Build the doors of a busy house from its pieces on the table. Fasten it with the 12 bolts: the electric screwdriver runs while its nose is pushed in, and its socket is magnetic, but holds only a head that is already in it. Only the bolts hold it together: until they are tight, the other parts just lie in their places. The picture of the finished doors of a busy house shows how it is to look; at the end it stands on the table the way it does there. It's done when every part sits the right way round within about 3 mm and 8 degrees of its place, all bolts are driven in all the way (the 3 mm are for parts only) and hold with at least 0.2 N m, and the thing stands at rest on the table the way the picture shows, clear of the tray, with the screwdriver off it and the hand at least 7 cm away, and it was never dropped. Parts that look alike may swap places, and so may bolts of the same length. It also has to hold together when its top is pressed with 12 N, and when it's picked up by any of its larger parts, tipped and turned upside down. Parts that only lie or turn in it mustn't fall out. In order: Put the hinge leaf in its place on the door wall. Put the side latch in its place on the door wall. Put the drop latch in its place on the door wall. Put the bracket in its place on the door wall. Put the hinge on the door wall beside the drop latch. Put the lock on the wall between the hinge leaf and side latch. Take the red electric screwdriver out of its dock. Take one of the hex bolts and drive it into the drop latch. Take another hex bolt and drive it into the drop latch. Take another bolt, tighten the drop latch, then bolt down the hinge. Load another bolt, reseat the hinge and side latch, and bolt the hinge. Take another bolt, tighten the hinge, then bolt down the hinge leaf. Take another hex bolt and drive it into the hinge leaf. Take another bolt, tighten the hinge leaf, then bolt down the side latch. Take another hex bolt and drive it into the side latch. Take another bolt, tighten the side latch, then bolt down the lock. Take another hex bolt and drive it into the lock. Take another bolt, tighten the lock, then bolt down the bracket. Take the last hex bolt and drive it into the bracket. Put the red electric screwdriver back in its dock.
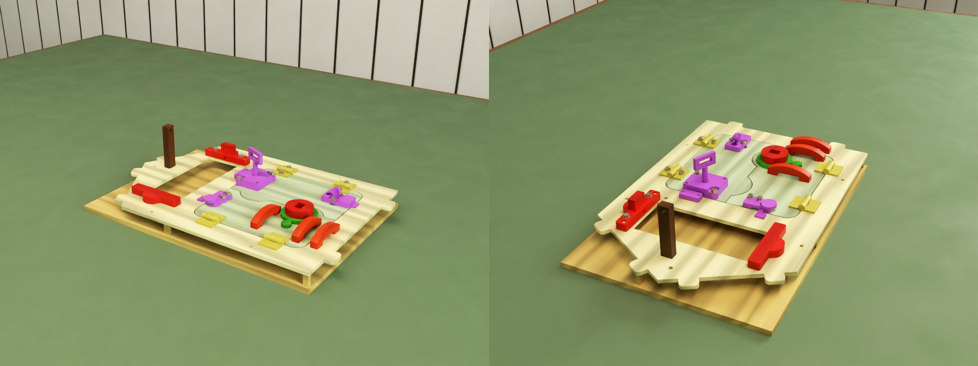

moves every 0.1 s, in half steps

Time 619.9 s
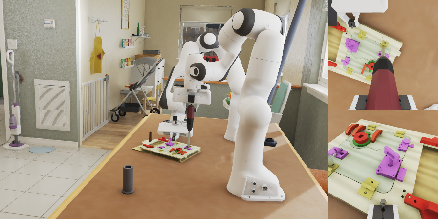C513 R519640683486551415401500516002e563504739 L539593661499600500598501482035e589484569

L500504500
hold
hold
L500504500
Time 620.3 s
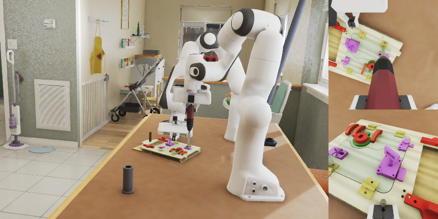C513 R519640683486551415401500516002e563504739 L539593661499600500598501482035e589484570

hold
hold
hold
hold
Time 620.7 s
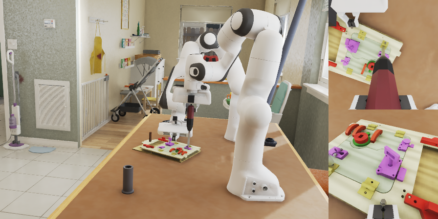C513 R519640683486551415401500516002e563504739 L538593661499600500598501482035e588484570

L500504500
hold
hold
L498504500
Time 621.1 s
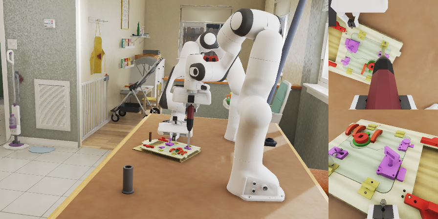C513 R519640683486551415401500516002e563504739 L539593661499600499598501482035e588484570

hold
L500504498
hold
L502506496
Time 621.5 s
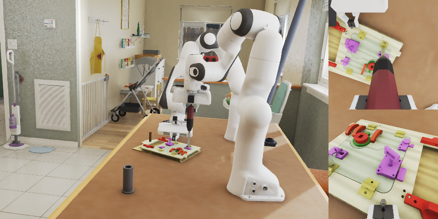C513 R519640683486551415401500516002e563504739 L538593661499600500598501482035e588484570

hold
L500504498
hold
hold
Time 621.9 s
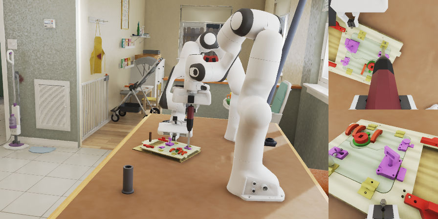C513 R519640683486551415401500516002e563504739 L538593661499600500598501482035e588484570

hold
hold
hold
hold
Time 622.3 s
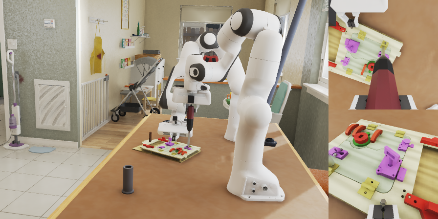C513 R519640683486551415401500516002e563504739 L538593661499600500598501482035e588484570

L500502500
hold
L500504500
hold
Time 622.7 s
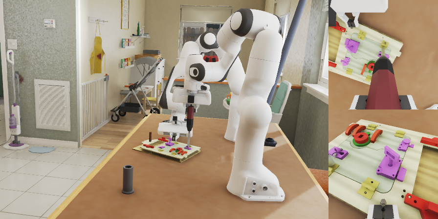C513 R519640683486551415401500516002e563504739 L538593661499600500598501482035e588484570

hold
hold
L500504498
hold
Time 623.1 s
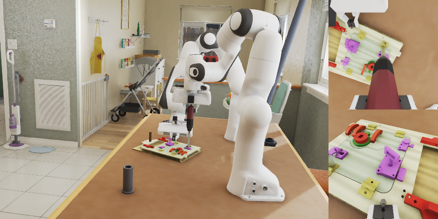C513 R519640683486551415401500516002e563504739 L538594661499600500598501482035e588484570

hold
hold
hold
L500504500
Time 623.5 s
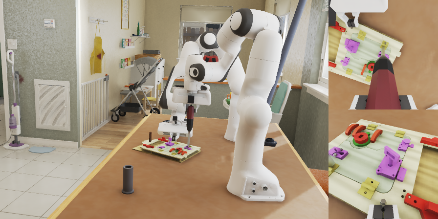C513 R519640683486551415401500516002e563504739 L538594661499600500598501482035e588484570

hold
hold
L500504498
hold
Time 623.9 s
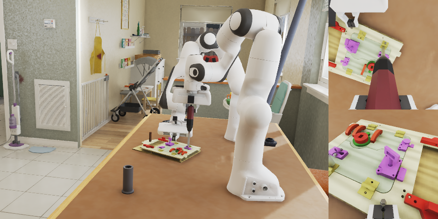C513 R519640683486551415401500516002e563504739 L538594661499600500598501482035e587484570

L500504498
hold
hold
L500504500
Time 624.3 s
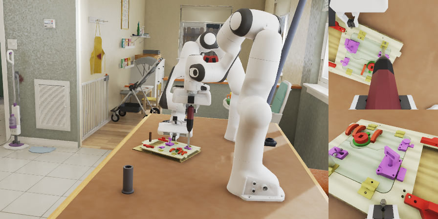C513 R519640683486551415401500516002e563504739 L538594661499600500598501482035e587484570

L500504500
hold
L500504498
hold
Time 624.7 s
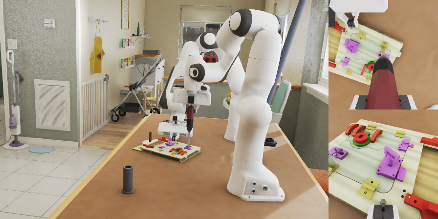C513 R519640683486551415401500516002e563504739 L538594661499600500598501482035e587484570

hold
hold
L500506498
hold
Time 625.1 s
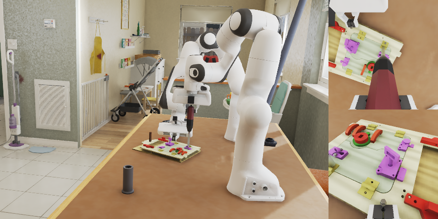C513 R519640683486551415401500516002e563504739 L538594661499600500598501482035e587484570

L500504500
hold
hold
hold
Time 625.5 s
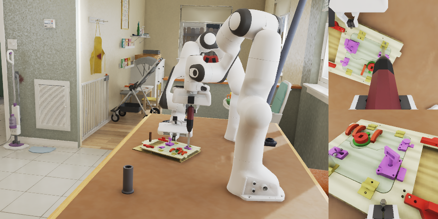C513 R519640683486551415401500516002e563504739 L539594661499600500598501482035e587484570

hold
hold
hold
hold
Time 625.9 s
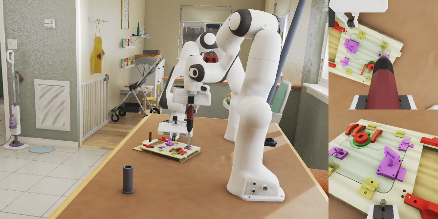C513 R519640683486551415401500516002e563504739 L538594661499600500598501482035e587484570

L502504498
hold
hold
hold
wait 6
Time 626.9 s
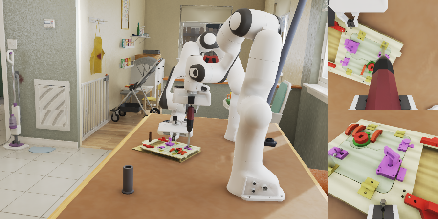C513 R519640683486551415401500516002e563504739 L539594661498600500598502482035e587484570

hold
hold
L500500500
L498494502
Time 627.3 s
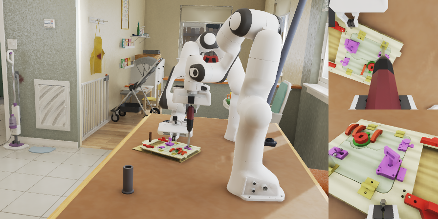C513 R519640683486551415401500516002e563504739 L539594661499600499598501482035e587484570

L498492502
L498490502
L498484502e516500502
L500482502
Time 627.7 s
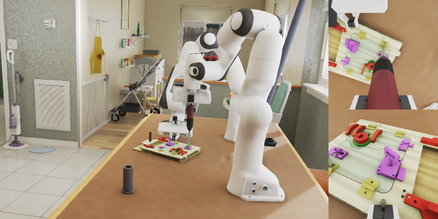C513 R519640683486551415401500516002e563504739 L538592661499600499598500482035e588484570

hold
hold
hold
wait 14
R500504500 L500490500
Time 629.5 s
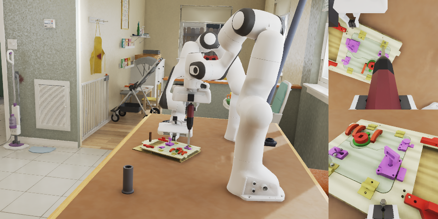C513 R519640683486551415401500516002e563504739 L538591661499600499598501482035e590484570

R500496502 L500476498
R502488506 L500468498
R504478510 L500470500
R498468518 L500478500
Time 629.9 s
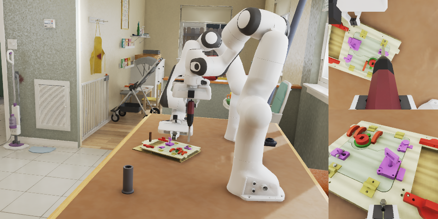C513 R520638684486551415401500516002e565502739 L538586661499600499598501482035e595484569

R486454528 L500482500
R470450534490490500500 L494484504
R454452536476476498500 L486484512
R448460542466470496500 L474482524
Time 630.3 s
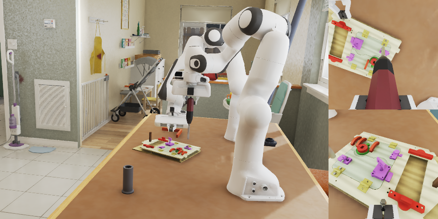C513 R514627690493544411400502508002e570499741 L537583662499600499598501482035e594484569

R450462542466472498500 L464474534
R454466538470478500500 L452466542
R458470530474482500500 L440460550
R464478524476486500500 L430458554
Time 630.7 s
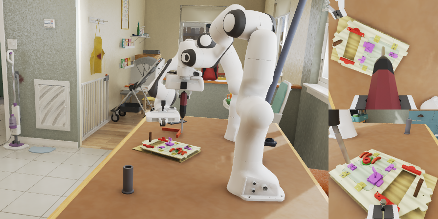C513 R504620698511525404401503490002e564506750 L527576671499600499598501482035e578485570

R472484520480490500500 L428456556
R480488516484494500500 L432456556
R486490514488494500500 L434456556
R490492510490496500500 L436456554
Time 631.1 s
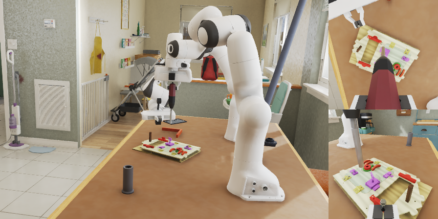C513 R499617702517513402401501483002e560512755 L512567683499600499598500482035e555492574

R492494506494498500500 L440458552
R494498504496498500500 L450464550
R496498502 L460474546
L472482544
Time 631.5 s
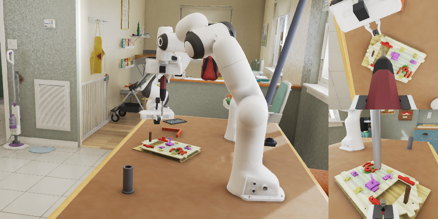C513 R498616703519510402402500481002e559514756 L500560693500600499598500482035e544501582

L484488540
L492492534
L496496528
L498496522
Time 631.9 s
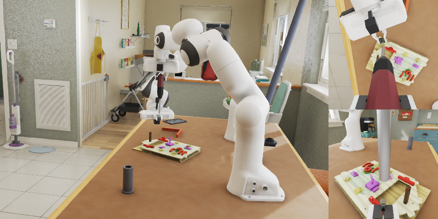C513 R498616703518510402402500482002e559514756 L498559701499600499598500482035e542507589

L500498518
L500496512
hold
hold
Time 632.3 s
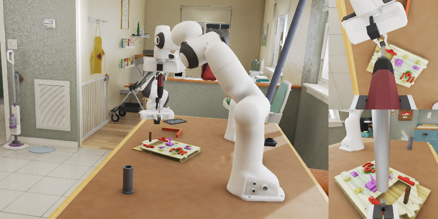C513 R498616703518510402402500482002e559514756 L498559703499600499598501482035e541510592

hold
hold
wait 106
L500498500
L500504498
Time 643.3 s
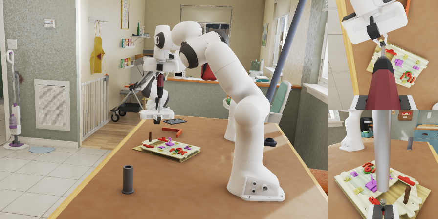C513 R498616703518510402402500482002e559514756 L498559703499600499598501482035e541509592

L502514496
L502516496
L502512498
L500508498
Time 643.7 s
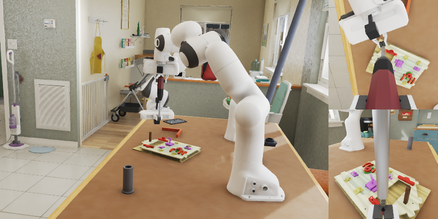C513 R498616703518510402402500482002e559514756 L498562702499600499598501482035e541509591

L500506500
L500504500
L500504500
L500502500
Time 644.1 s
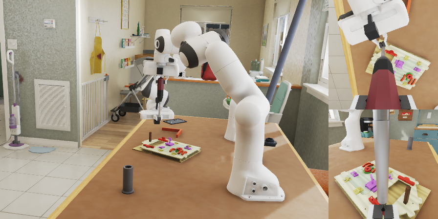C513 R498616703518510402402500482002e559514756 L498564702499600499598501482035e541509591

L502502500
L502502500
R500498500 L500502500
R500498500 L500504498
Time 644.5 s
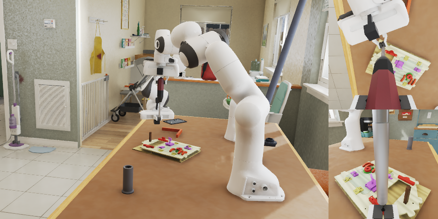C513 R498616703518510402402501482002e559514756 L498564703499600499598501482035e541509591

L500506498
L500508500
L500508500
L500508500
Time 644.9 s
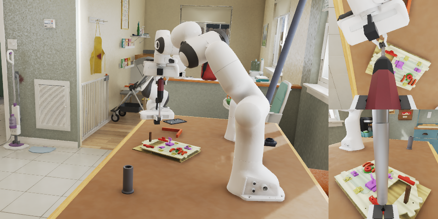C513 R498616703518510402402501482002e559514756 L498565702499600499598501482035e541509591

L498510500
L498510500
L500510498
hold
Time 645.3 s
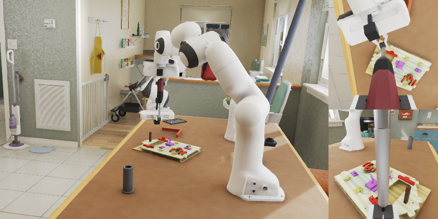C513 R498616703518510402402500482001e559514756 L498566702499600500598501482035e541509590

L500506498
L500506498
hold
hold
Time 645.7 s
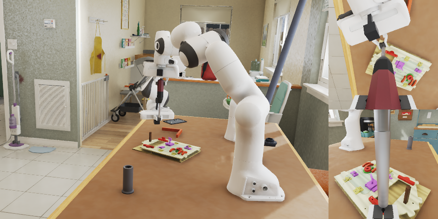C513 R498616703518510402402500482001e559514756 L498566702499600500598501482035e541509590

L500506500
L500502500
L500498500
L500496500
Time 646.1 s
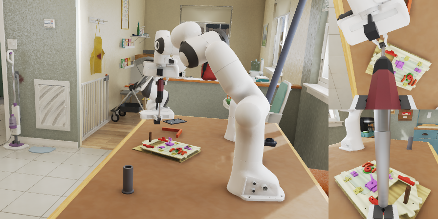C513 R498616703518510402402500482001e559514756 L498565702499600499598501482035e541509590

L498496500
hold
L500498500
hold
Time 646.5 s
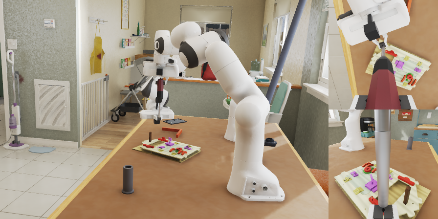C513 R498616703518510402402500482001e559514756 L498565702499600499598501482035e541509591

hold
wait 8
R500500500500500500514
R500500500500500500510 L500496502
hold
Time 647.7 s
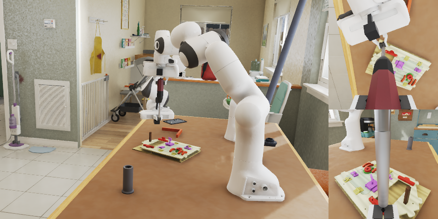C513 R498616703518510402402500482003e559514756 L498565702499600499598500482035e541509591

hold
hold
hold
hold
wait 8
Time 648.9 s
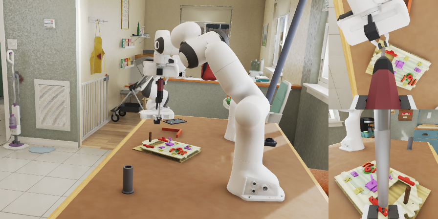C513 R498616703518510402402500482012e559514756 L498565703499600499598501482035e541509591

hold
hold
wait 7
R498502512 L502494490
R494502528500500500497 L508490478
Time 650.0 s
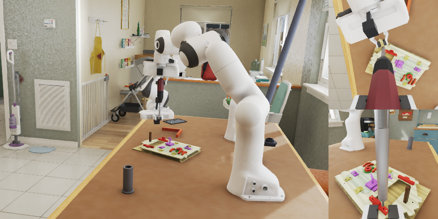C513 R498616704518510402402500481012e559514756 L498565701499600499598501482035e541509590

R494506548500500504506 L516492462e508468460
R498508560502500510500 L530506450
R504512562504498524500 L542524440
R510512554510494544500 L552536438
